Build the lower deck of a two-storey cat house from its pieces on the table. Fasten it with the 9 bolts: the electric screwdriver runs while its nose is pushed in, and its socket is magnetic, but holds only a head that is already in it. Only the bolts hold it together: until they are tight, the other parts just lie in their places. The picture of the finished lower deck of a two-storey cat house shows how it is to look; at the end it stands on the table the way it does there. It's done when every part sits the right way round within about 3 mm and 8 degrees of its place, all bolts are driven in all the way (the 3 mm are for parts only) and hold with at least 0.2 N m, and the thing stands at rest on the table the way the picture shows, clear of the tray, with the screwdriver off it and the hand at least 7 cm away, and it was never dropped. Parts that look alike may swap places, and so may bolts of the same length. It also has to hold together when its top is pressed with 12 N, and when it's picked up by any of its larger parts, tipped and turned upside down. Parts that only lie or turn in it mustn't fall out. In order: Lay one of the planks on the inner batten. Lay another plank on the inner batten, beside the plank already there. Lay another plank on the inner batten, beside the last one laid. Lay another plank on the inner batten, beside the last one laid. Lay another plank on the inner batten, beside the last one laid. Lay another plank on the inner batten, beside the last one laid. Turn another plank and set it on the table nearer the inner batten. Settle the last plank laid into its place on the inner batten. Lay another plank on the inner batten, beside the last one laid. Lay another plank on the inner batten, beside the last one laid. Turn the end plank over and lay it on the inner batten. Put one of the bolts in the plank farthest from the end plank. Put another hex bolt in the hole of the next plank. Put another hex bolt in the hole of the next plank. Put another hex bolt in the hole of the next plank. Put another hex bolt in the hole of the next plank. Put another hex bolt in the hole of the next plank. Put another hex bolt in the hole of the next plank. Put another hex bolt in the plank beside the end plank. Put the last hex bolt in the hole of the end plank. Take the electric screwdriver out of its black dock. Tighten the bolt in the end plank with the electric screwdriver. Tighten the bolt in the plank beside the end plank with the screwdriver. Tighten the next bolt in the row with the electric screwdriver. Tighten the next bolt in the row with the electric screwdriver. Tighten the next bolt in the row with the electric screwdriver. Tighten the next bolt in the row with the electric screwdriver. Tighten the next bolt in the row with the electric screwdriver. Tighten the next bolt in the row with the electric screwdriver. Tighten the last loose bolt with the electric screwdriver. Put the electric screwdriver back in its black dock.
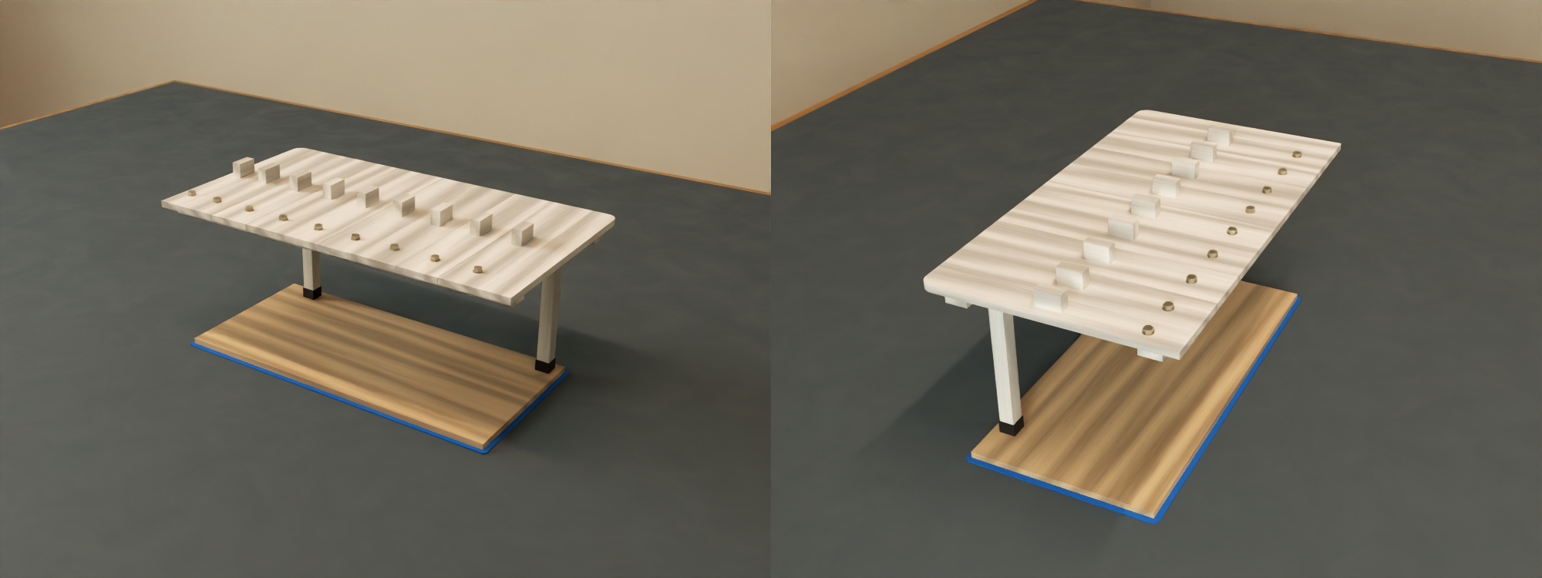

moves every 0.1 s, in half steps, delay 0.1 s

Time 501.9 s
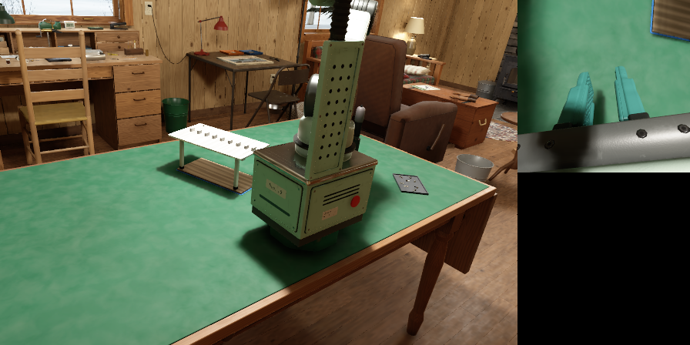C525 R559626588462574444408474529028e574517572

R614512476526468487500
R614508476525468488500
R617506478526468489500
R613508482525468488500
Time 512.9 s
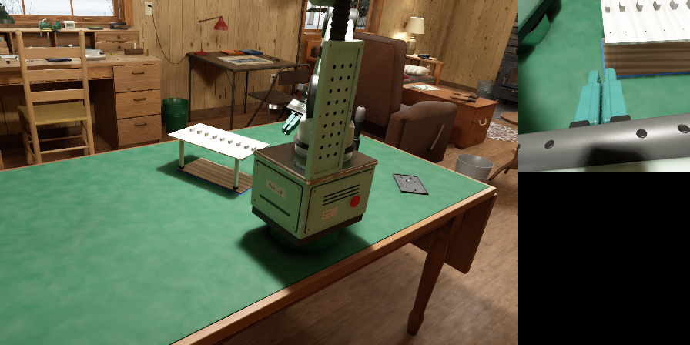C525 R527618589446547431417484554006e561526580

R387478527472524514500
R388478525472522514500
R386478524471522516500
R385482523471522516500
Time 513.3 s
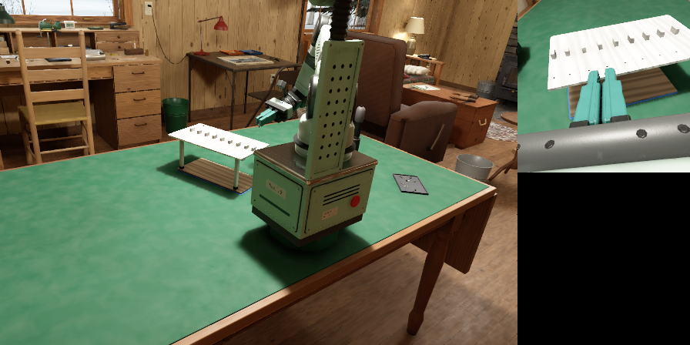C525 R506613594432529432427490568006e555534584

R385488522472520517500
R389500519476516514500
R393514516483512511500
R413526509490508506500
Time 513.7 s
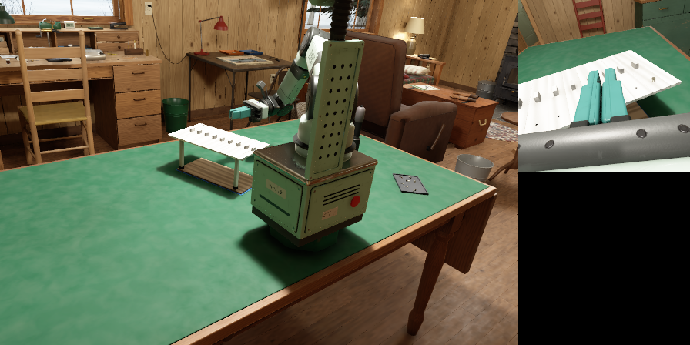C525 R478610599421504439439499579006e547545587

R439532503495506504500
R463532500
R480526498
R495518497
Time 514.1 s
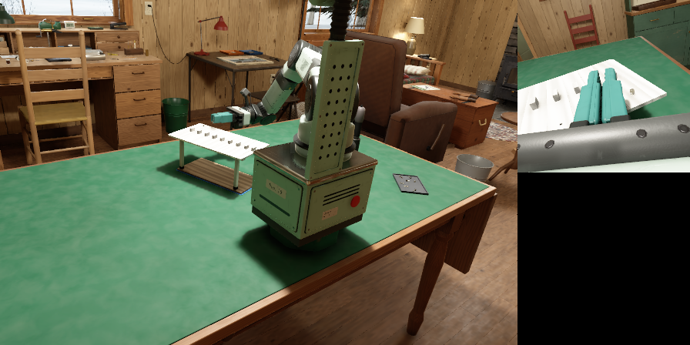C525 R464616600418498442442501582006e540556589

R499512497
hold
hold
hold
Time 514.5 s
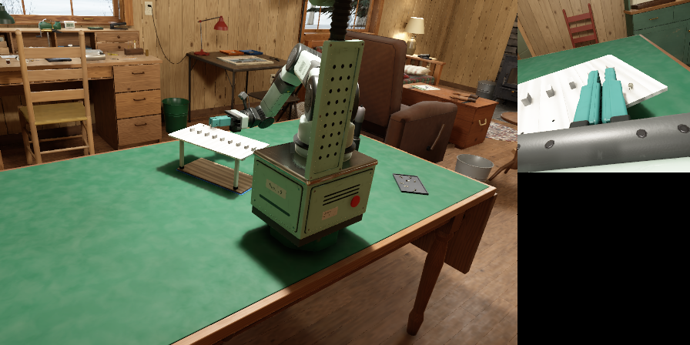C525 R463619599418498443443501582006e539558589

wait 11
R500502500
R500504500
R498506499
hold
R500502500
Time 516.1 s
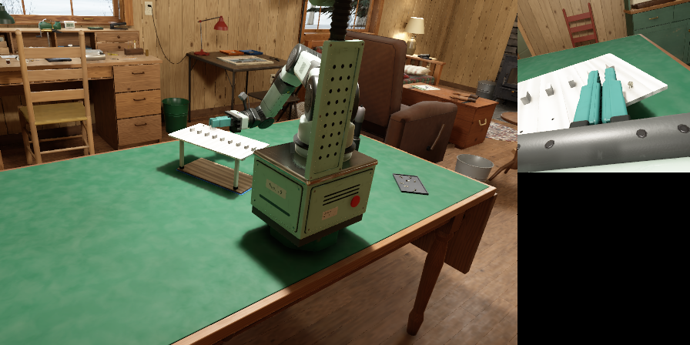C525 R463619599418498443443501582006e539558589

R502502501
hold
R498502499
R498502499
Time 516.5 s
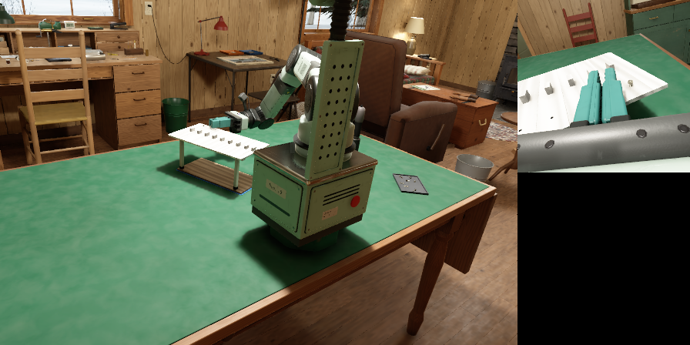C525 R463620599418498442442501582006e539559589

R501502498
R503502499
R502504501
R499506502
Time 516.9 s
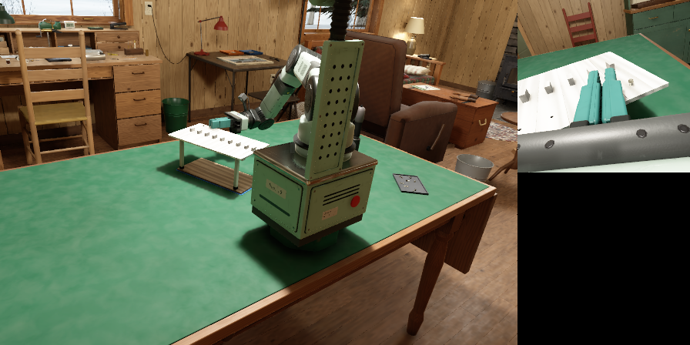C525 R463620599418498443443501582006e539559589

R500506500
R500506500
R500506500
R500506500
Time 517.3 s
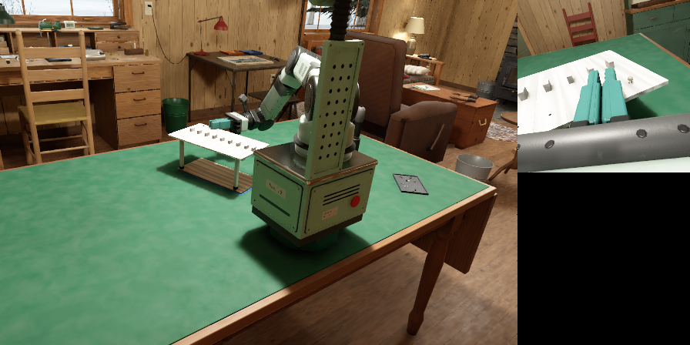C525 R463621599418498443442501582006e539560589

hold
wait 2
Re511506501
hold
hold
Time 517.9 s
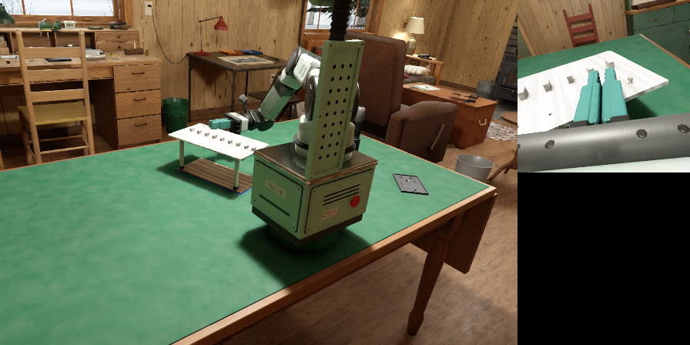C525 R463621599418497442442501582006e540561589

hold
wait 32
R500506500501500498514
R500506500501500498507
hold
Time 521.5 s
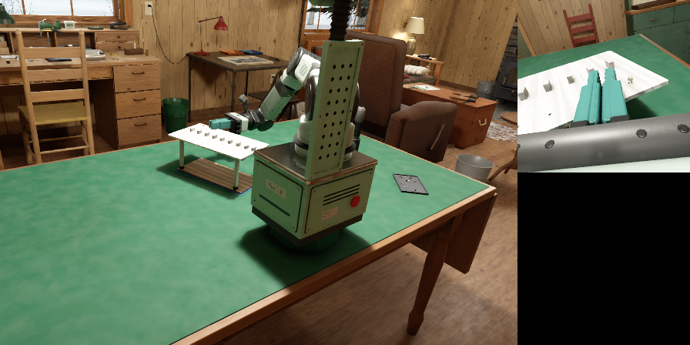C525 R463621599418497442442501582006e540561589

R501504498501500498500
hold
R504496502
R509484505500500500515
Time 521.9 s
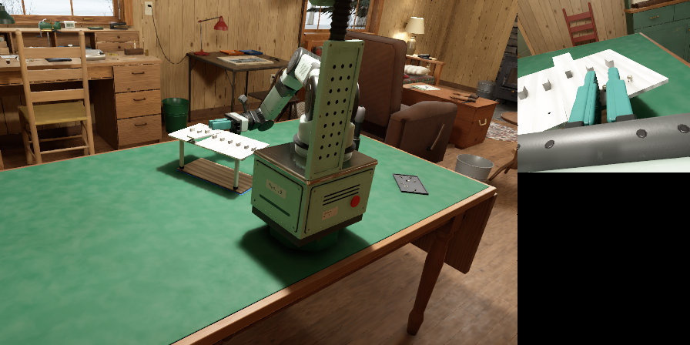C525 R463622599418498442442501582013e540561589

R523470513501502498500
R540462518500502496500
R566468513497506489500
R587482504494510483500
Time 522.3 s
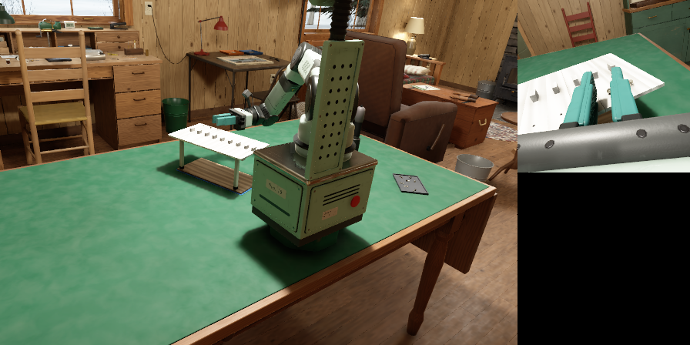C525 R468616602418500443443502582027e544555589

R601494499492518473500
R604502493489522466500
R603508491486526463500
R605514487484530462500
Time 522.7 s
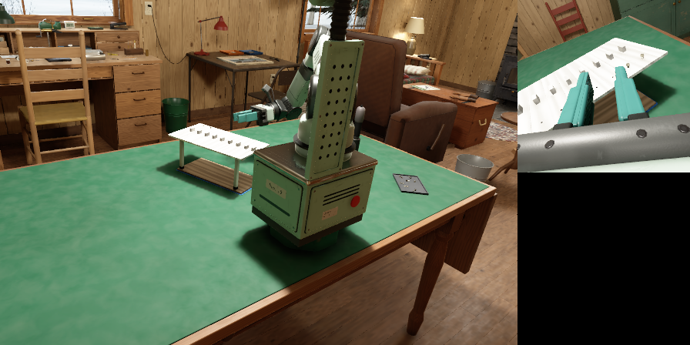C525 R488614602412512453456516588028e556540586

R603516486483532461500
R602516485482534463500
R603516483479536463500
R603516483479536463500
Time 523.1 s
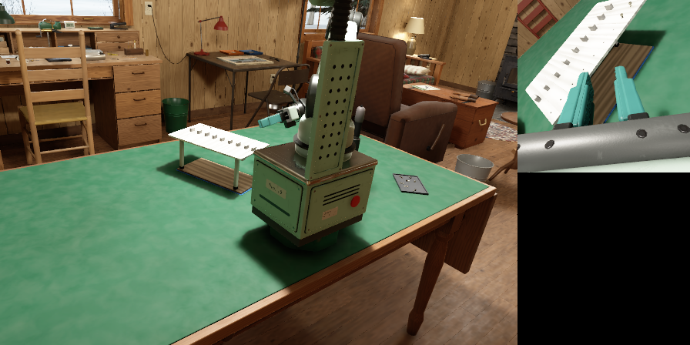C525 R507617599410531470481534592028e566525578

R604516484478536465500
R607516484479538468500
R606516481478542470500
R602514481478542470500
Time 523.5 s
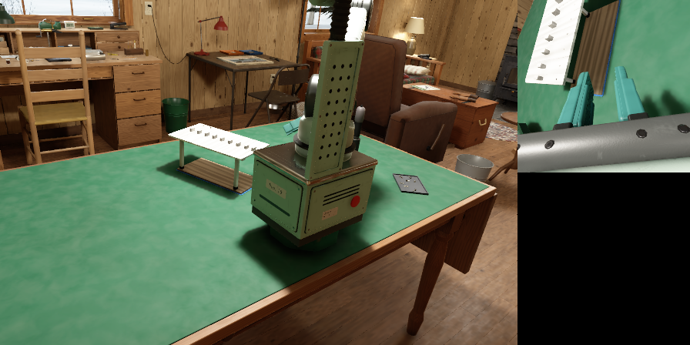C525 R533621595416553491523550584028e571514571

R606514481475544470500
R606514481474544472500
R608514482476546473500
R611512481478548474500
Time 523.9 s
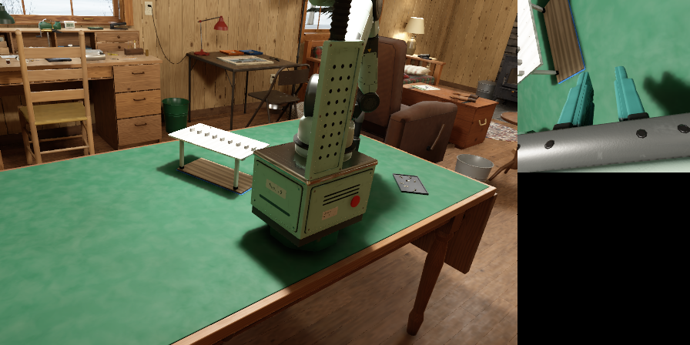C525 R556624591429570506558554560028e574508565

R614512480477550476500
R609514480476550478500
R609514480476552478500
R607514479476552478500
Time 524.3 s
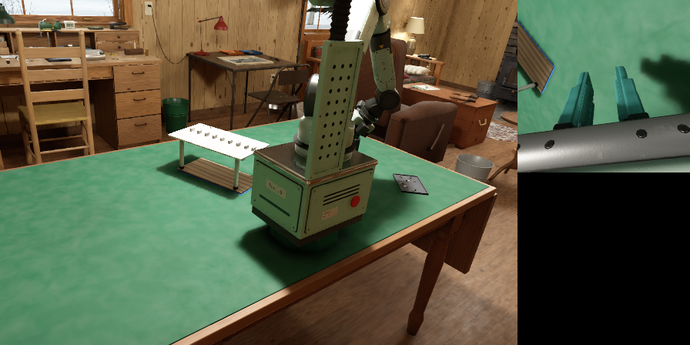C525 R577626588445582515582550529028e576506562

R607512479478552479500
R605512480479552480500
R607514479479552480500
R608516477478554479500
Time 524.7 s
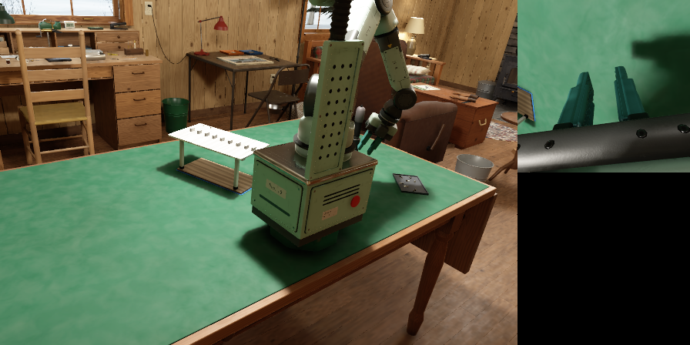C525 R604629583468593518592535481028e578507563

R608520475479556480500
R605524475481554480500
R601530473481552480500
R599534474483550481500
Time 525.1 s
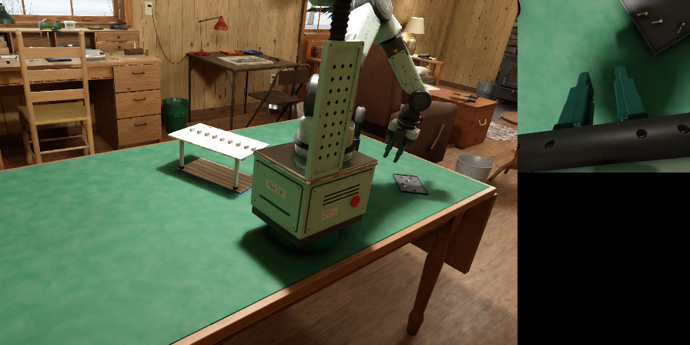C525 R624633578486598513582519445028e580514568

R590540477487540486500
R580544480491528491500
R559548484495516493500
R537546491497508496500
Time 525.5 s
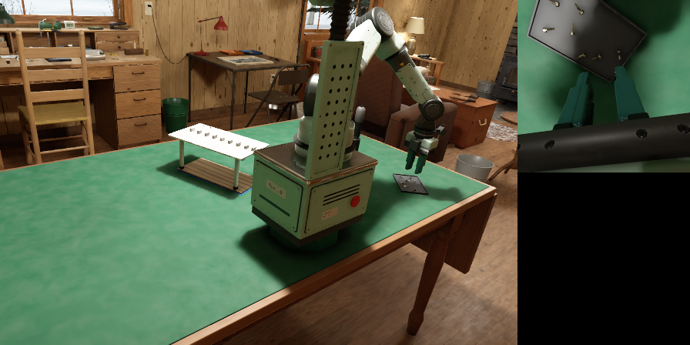C525 R647642572501600503558502419028e586528573

R516538495
R506524497
R502514501
hold
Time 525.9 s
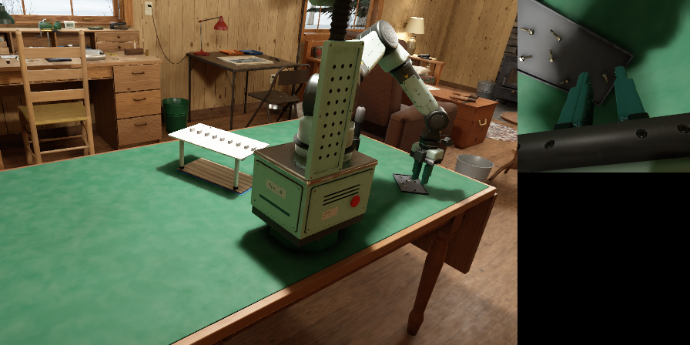C525 R652649571502600502555500417028e591535573

hold
hold
hold
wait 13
R500502500500500500485
